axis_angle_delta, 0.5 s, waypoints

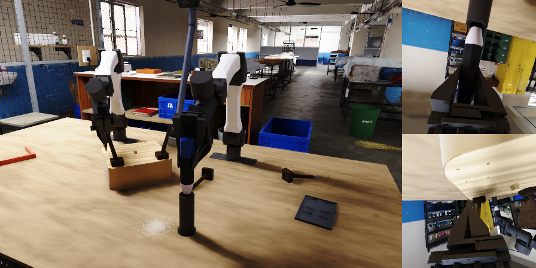R 409 -73 868, 51 54 -68, -72 69 0, 0. L 582 334 949, 90 7 -42, -7 100 2, 34. Camera 1135 604 1220, -88 -37 -30, -39 92 2

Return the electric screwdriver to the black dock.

right position: 0.0 0.0 -0.1; rotation: -0.49 0.09 0.87 0.3
left position: -0.1 0.0 -1.1; rotation: -0.06 1.00 -0.05 0.1; gripper: 2.4
